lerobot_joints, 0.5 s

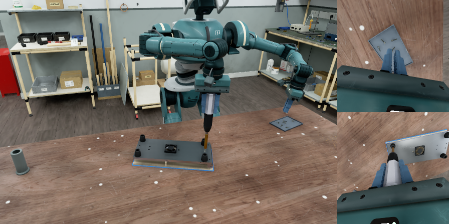R joints 101 24 -95 57 -81 96 53, 597 -189 263, 0 0 -100, -35 -94 0, 29. L joints 39 71 -47 107 -96 87 -89, 390 349 84, -6 -16 -99, -87 49 -3, 7. Torso joints 367. Base. Camera 1293 -551 656, -85 26 -47, 29 96 1
{"right_j1.pos": 101.4, "right_j2.pos": 23.6, "right_j3.pos": -94.6, "right_j4.pos": 56.7, "right_j5.pos": -81.4, "right_j6.pos": 95.8, "right_j7.pos": 53.4, "right_grip.pos": 27, "left_j1.pos": 39.2, "left_j2.pos": 70.9, "left_j3.pos": -46.8, "left_j4.pos": 107.2, "left_j5.pos": -96.4, "left_j6.pos": 87.0, "left_j7.pos": -89.2, "left_grip.pos": 6, "t1.pos": 367.3, "forward.pos": 0.0, "left.pos": 0.0, "turn_left.pos": 0.0}

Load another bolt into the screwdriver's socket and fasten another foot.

{"right_j1.pos": 100.9, "right_j2.pos": 23.8, "right_j3.pos": -94.7, "right_j4.pos": 57.3, "right_j5.pos": -81.6, "right_j6.pos": 95.1, "right_j7.pos": 53.8, "right_grip.pos": 0, "left_j1.pos": 34.5, "left_j2.pos": 71.8, "left_j3.pos": -50.8, "left_j4.pos": 107.9, "left_j5.pos": -108.5, "left_j6.pos": 80.6, "left_j7.pos": -88.6, "left_grip.pos": 8, "t1.pos": 367.4, "forward.pos": 0.0, "left.pos": 0.0, "turn_left.pos": 0.0}
